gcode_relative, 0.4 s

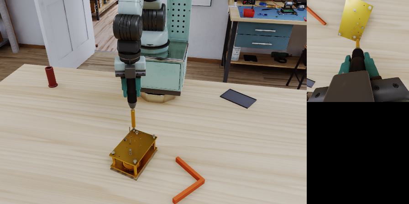R 394 -21 243, -1 0 -100, 25 -97 0, 33. Camera 1126 196 719, -81 -16 -56, -19 98 0

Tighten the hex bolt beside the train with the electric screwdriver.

G91 G1 X0.1 Y0.0 Z-8.5 A0.0 B0.0 C0.0 S0.0
